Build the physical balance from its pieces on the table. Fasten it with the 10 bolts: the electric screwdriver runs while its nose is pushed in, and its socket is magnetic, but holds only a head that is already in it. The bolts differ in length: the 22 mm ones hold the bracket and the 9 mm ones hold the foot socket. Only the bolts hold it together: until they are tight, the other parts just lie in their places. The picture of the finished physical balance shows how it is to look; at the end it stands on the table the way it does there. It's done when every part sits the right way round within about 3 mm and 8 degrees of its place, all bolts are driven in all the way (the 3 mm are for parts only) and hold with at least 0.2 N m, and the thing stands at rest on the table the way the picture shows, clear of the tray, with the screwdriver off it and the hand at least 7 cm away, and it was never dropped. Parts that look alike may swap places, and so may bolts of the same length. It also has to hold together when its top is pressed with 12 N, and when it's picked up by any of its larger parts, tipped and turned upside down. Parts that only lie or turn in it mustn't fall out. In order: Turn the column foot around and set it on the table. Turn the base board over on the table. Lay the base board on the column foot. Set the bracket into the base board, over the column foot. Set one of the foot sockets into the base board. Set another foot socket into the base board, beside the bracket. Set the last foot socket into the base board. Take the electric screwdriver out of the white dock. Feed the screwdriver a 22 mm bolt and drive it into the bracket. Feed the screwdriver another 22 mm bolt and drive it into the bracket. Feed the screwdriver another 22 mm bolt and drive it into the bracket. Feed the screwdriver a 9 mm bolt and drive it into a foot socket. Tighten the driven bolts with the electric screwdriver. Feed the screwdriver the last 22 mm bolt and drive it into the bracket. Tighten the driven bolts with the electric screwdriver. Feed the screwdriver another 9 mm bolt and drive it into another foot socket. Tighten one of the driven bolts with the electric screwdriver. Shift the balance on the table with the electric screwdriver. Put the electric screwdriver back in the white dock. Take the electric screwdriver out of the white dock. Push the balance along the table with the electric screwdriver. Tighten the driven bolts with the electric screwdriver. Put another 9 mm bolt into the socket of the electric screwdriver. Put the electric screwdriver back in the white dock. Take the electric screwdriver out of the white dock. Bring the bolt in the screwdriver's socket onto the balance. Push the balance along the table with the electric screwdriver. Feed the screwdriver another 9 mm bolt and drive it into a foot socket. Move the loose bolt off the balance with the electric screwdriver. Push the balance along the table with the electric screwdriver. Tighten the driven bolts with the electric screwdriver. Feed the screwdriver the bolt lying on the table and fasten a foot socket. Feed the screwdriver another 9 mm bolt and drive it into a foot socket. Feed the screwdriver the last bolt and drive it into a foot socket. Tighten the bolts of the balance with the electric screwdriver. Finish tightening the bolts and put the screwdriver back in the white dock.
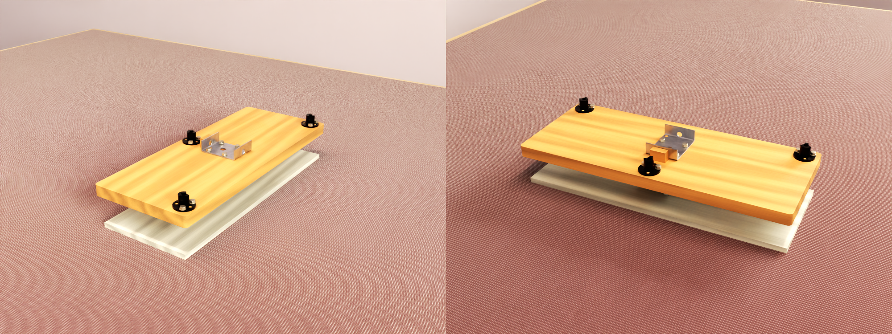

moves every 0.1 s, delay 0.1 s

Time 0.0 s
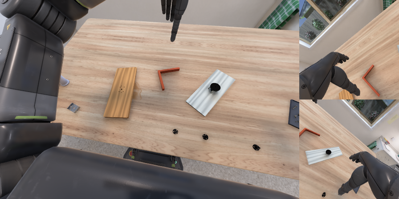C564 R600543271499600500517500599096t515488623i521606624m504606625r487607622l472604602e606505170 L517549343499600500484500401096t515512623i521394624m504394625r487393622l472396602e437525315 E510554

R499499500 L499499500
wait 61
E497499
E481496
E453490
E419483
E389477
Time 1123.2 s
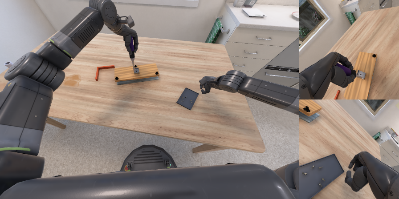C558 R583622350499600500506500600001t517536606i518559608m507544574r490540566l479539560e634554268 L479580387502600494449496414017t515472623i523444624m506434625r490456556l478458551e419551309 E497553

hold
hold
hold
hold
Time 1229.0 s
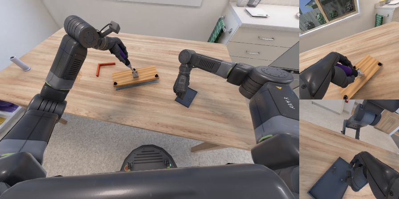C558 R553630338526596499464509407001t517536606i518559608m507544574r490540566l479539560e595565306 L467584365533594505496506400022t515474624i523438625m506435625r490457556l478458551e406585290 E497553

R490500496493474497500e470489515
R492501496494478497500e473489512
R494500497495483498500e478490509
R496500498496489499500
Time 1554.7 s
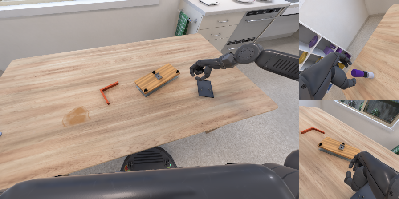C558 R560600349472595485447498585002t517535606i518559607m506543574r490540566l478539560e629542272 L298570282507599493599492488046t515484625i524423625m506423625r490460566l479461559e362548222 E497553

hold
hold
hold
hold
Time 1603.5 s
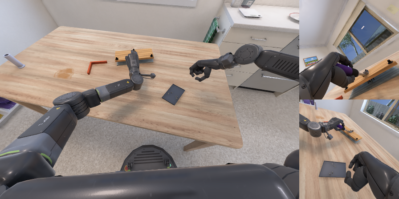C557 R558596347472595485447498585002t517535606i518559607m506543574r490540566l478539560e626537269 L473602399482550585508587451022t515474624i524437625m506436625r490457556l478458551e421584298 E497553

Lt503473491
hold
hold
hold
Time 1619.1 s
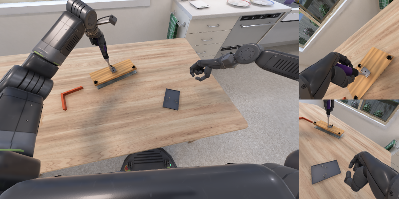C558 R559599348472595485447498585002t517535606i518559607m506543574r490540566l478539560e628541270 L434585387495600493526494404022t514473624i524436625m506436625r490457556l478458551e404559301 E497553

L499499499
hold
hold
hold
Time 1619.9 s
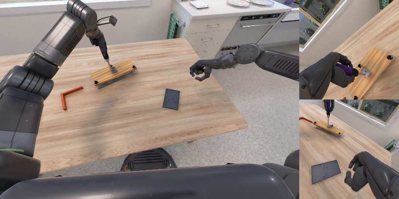C558 R559599348472595485447498585002t517535606i518559607m506543574r490540566l478539560e628541270 L434585387495600493526494404022t515473624i524436625m506436625r490457556l478458551e404560301 E497553

L500512498t503467487
L500512498
hold
L497511499t503467487
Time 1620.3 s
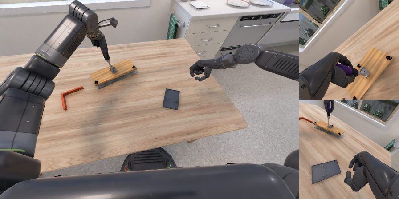C558 R560598346472595485447498585002t517535606i518559607m506543574r490540566l478539560e628540269 L435586386496600494526495404022t515473624i523437625m506436624r490457556l478458551e404560300 E497553

L496511500499499501500m500512495
Lm500513495
Lt503467487i499515495m499514494
Lt500467487m500513494
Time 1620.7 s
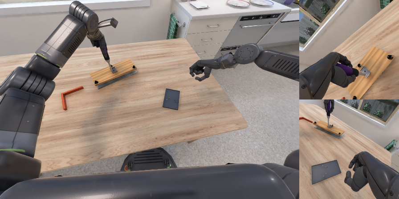C558 R559598346472595485447498585002t517535606i518559607m506543574r490540566l478539560e628540269 L434586386495600493528495404021t523473624i523436625m505437624r490457556l478458551e405560300 E497553

L500509498t493469488i499516494
L499509497t484478491i498515494m501514493
L498509496t481485494i498513495m500515493
L498510496t480485494i497514496m499518493
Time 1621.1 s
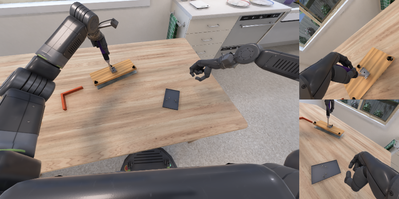C558 R559598346472595485447498585002t517535606i518559607m506543574r490540566l478539560e628540268 L434587386496600495528496404002t532457619i524441623m506438624r489459556l478458551e404560299 E497553

L497511496t480484493i497513496m499518492r501499500
Lt479483493
Lt478483492
L496512496
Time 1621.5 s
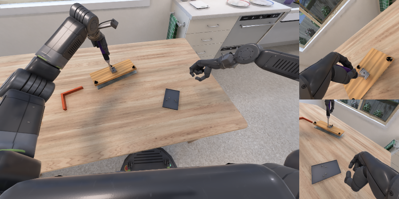C558 R559598346472595485447498585002t517535606i518559607m506543574r490540566l478539560e627540269 L435587386497600496527497404003t530459620i523443624m507438624r489457556l478458551e404561299 E497553

hold
Lt490480491m498515494
hold
hold
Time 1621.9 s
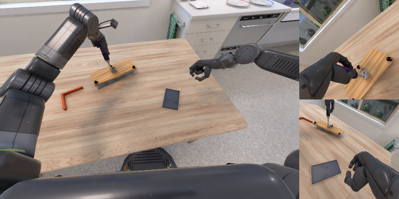C558 R559598346472595485447498585002t517535606i518559607m506543574r490540566l478539560e627540269 L435587386497600496527497404003t530459620i523443624m506439624r489457556l478458551e404561299 E497553

Le508514501
L497510496t489483493i498511496m500514494
L497506496t489485494i499510496m500513494
L497503496t489486494
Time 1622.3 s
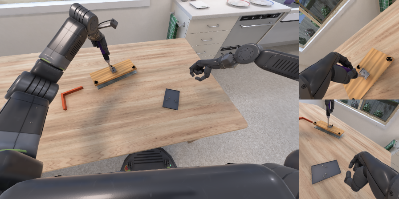C558 R559598346472595485447498585002t517535606i518559607m506543574r490540566l478539560e627540269 L435587386497600496527497404003t531458620i523442624m506438625r489458556l478458551e405564299 E497553

L497500495t488486495i498509496m500512495
L498500495t488487495
hold
hold
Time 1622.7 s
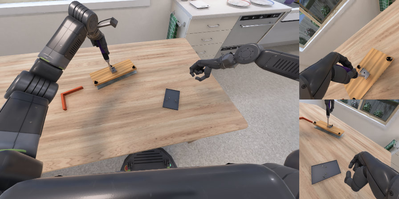C558 R559599348472595485447498585002t517535606i518559607m506543574r490540566l478539560e627541270 L434587388497600495527496404003t531459620i523442624m506438625r489457556l478458551e405564301 E497553

Lt488488496i499509497
L497503497
L497504497t492490496i499508497m499510496
L497503497t495496499i499503499m500504499r501500500
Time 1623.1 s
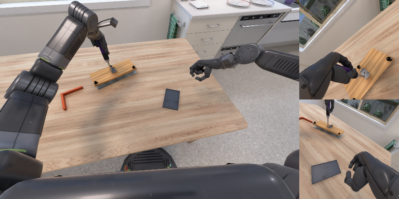C558 R559599348472595485447498585002t517535606i518559607m506543574r490540566l478539560e627541270 L434587388497600495527496404003t531459620i523442624m506438625r489457556l478458551e405564301 E497553

Lt499500500i499499500m500499500r500500499
Lt499501500r500500499
Lt499502500i500498500m500499500r500500499
Lt498503501i500498500m500498500r500499500
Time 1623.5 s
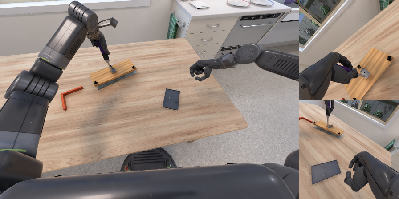C558 R559599348472595485447498585002t517535606i518559607m506543574r490540566l478539560e627541270 L434587387496600494527496404006t533459620i523440625m506436625r489458556l478458551e405564301 E497553

Lt497506501i500496500m500496500r500500501
Lt489514504i500491500m500493500r501502503l500500503
Lt486518504m500495500r501503505l501502505
Lt484518503r502503507l500501503
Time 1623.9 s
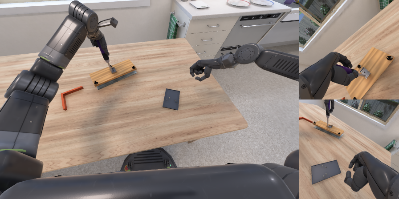C558 R560598346472595485447498585002t517535606i518559607m506543574r490540566l478539560e628540268 L434586385496600494527495404023t529469622i523433625m506431625r489458558l478458553e406563299 E497553

Lt485512501i501498501r501501510l501502504
Lt485506500r501500509l501501504
Lt488502499r501500507l501501503
Lt493499500r501500505l500500502
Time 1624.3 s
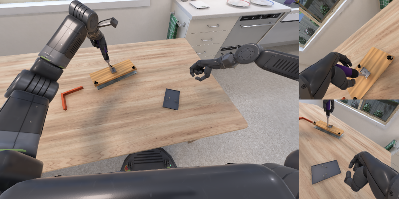C558 R560598346472595485447498585002t517535606i518559607m506543574r490540566l478539560e628540268 L434586385495600493527495404040t510485624i524429626m506429625r490460567l479461558e406562300 E497553

Lt498497500l500500501
Lt502496500
Lt504495500r500500502
Lt505495500r500500501
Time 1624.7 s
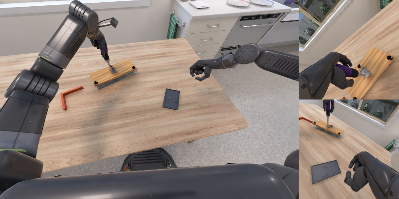C558 R560598346472595485447498585002t517535606i518559607m506543574r490540566l478539560e628540268 L434586385495600493527495404037t507482624i524429626m506429625r491460571l479461560e406562300 E497553

Lt505496500r499500499
Lt504496500r499500497
Lt503497500
Lt502498500r500499498
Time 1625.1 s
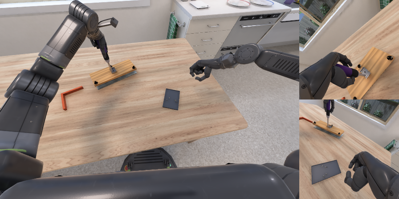C558 R560598346472595485447498585002t517535606i518559607m506543574r490540566l478539560e628540268 L434586385495600493527495404033t514478624i524429626m506429625r490461570l479461560e406562300 E497553

Lt501498500r500499497
Lr500499497
Lr500499496
Lr500499496
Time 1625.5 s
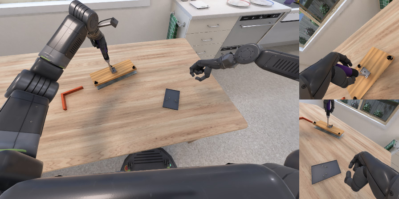C558 R560598346472595485447498585002t517535606i518559607m506543574r490540566l478539560e628540268 L434586385495600493527495404033t516477625i524429626m506429625r490460567l479461560e406562300 E497553

hold
Lt499498500
hold
hold
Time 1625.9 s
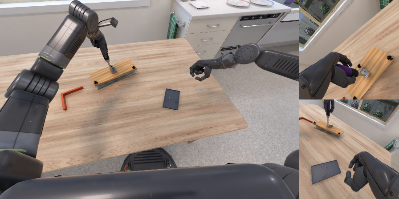C558 R560598346472595485447498585002t517535606i518559607m506543574r490540566l478539560e628540268 L434586385495600493527495404033t516477625i524429626m506429625r490459564l479461560e406562300 E497553

Lt498498500
L499502499r500500501
L500501497t498498499
L500499494498501500500
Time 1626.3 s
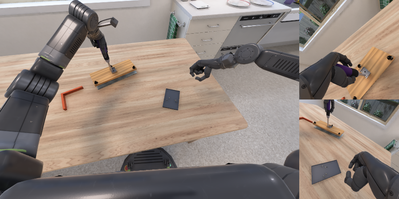C558 R560598346472595485447498585002t517535606i518559607m506543574r490540566l478539560e628540268 L434585385495600493527494404032t515477625i524429626m506429625r490459565l479461560e406562300 E497553

L500499493r500500501
L499499496498500499500
Lt499500500
L499501499r501501501
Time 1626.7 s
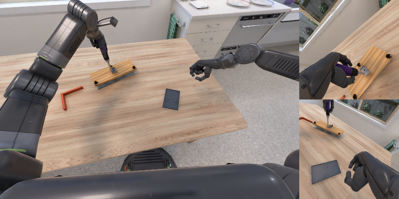C558 R559599348472595485447498585002t517535606i518559607m506543574r490540566l478539560e628541270 L434586386496599491527492404031t514476624i524429626m506429625r490459566l479461560e406563302 E497553

L499502499
L499503499t500501500
L499503499
Lr500501501
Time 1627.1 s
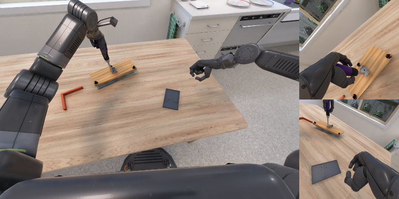C558 R560598346472595485447498585002t517535606i518559607m506543574r490540566l478539560e628540268 L434585384496599491527492404033t514477624i524429626m506429625r491460566l479461560e406562299 E497553

hold
hold
Lt501500501
Lr499500500
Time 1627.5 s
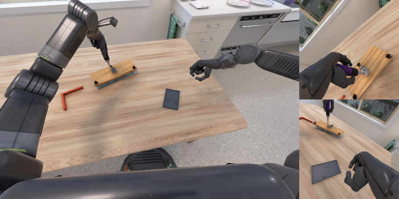C558 R560598346472595485447498585002t517535606i518559607m506543574r490540566l478539560e628540268 L434585384496599491527492404033t515478624i524429626m506429625r490460567l479461560e406562300 E497553

hold
Lt500499500
L499501498
hold
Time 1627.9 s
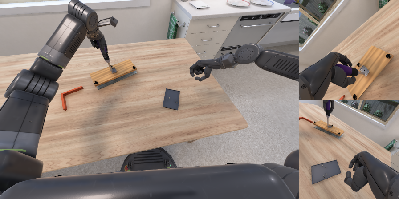C558 R560598346472595485447498585002t517535606i518559607m506543574r490540566l478539560e628540268 L434585384496599491527492404033t515478625i524429626m506429625r490460567l479461560e406562300 E497553

Lt500498499i500501500
hold
Li500506500m500505500
L499501498t499500500
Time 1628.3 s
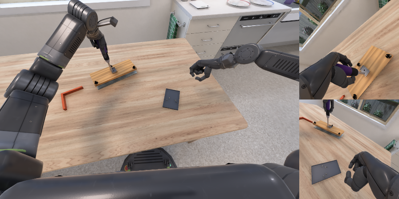C558 R560598346472595485447498585002t517535606i518559607m506543574r490540566l478539560e628540268 L434585384496599491527492404031t516476624i524430626m506430625r490460567l479461560e406562299 E497553

Lt499501500i500506499m500505500
Lt500496499i499503499m500501499r501499499
Lt501485497i499507498m500505498r501500497l500500498
Lt502477494i498511497m500510496l501500497
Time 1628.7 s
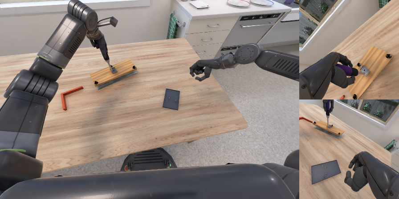C558 R559599348472595485447498585002t517535606i518559607m506543574r490540566l478539560e628541270 L434586386496600491527492404025t516473623i524434625m506433625r490460566l478461559e406563301 E497553

Lt502478494i498513496m499512496r500500497
L499501498i498513496r500500497l501499497
Lr500500497
Lr500500497l500500498
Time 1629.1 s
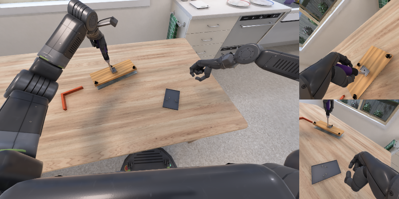C558 R559599348472595485447498585002t517535606i518559607m506543574r490540566l478539560e628541270 L434586386496600491527492404023t516472624i524434625m505434625r490460563l479460556e405563301 E497553

Lr500500497l500500498
Ll500500498
Lr500500497l500499498
Lt501480493l500499498e514519502
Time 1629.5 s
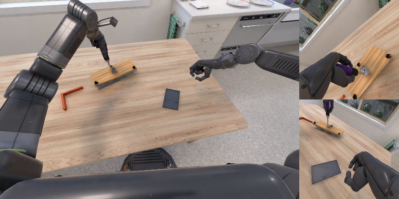C558 R559599348472595485447498585002t517535606i518559607m506543574r490540566l478539560e628541270 L434586385496600491527492404023t516472624i524434625m505434625r490460561l479460553e405563301 E497553

L498501498500500500500r500499497l500499498
L496502496501500498500
L492500494503500496500r500499498l500499499
L488501492504500493500r500499498
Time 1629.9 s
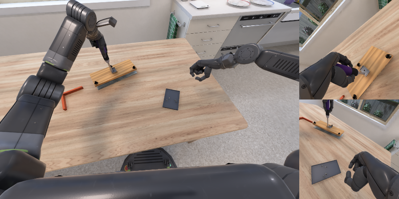C558 R559599348472595485447498585002t517535606i518559607m506543574r490540566l478539560e627541270 L434586385498600492526493404022t516472623i524435625m505434625r490460559l478459552e408569301 E497553

L486501491505500492500
L486502490505500491500m501510496
L486502490505500491500r500499498
L486503491505500491500t500480493
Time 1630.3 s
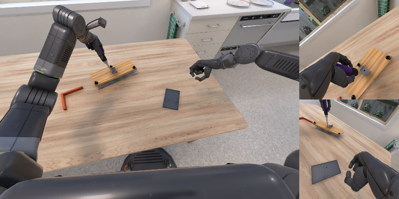C558 R560598346472595485447498585002t517535606i518559607m506543574r490540566l478539560e628540268 L430586380509600500526497403023t516472623i524434625m506434625r490459558l478458551e401572294 E497553

L486503491506500491500
L486504490506500490500r500499499
L486504491505500490500
L487504491505500491500
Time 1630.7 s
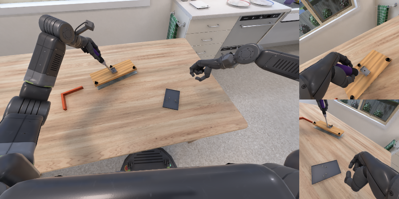C558 R560598346472595485447498585002t517535606i518559607m506543574r490540566l478539560e628540268 L425587377522597508526502403023t516472623i524435625m506434625r490459557l478458551e395578287 E497553

L489502492504500493500r500499499
L492498494503500495500
L495493497
L497487498r500499499
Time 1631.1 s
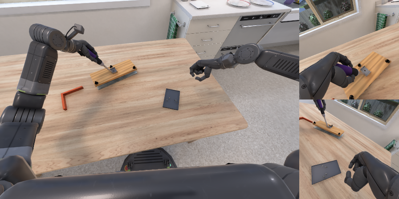C558 R559599348472595485447498585002t517535606i518559607m506543574r490540566l478539560e628541270 L421588377531594513526504404023t515473623i524435625m506434625r490458557l478458551e390583282 E497553

L498482498
L499482498
L499485498
hold
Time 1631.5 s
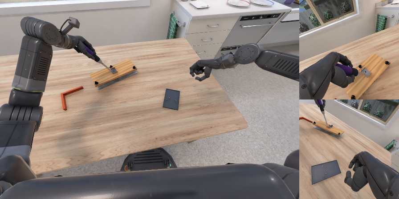C558 R559599348472595485447498585002t517535606i518559607m506543574r490540566l478539560e628541270 L421582377530594513526505404023t515473623i524435625m506434625r490458557l478458551e389580283 E497553

hold
L500498499
hold
hold
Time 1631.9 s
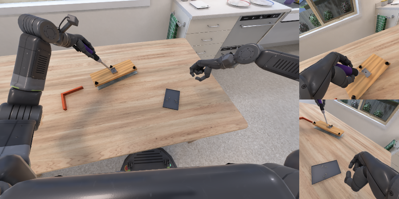C558 R559599348472595485447498585002t517535606i518559607m506543574r490540566l478539560e628541270 L421582377530594513526504404023t515473623i524435625m506434625r490458557l478458551e390580284 E497553

hold
L501497500500500501500
L505497503499500503500
L513495508496501507500
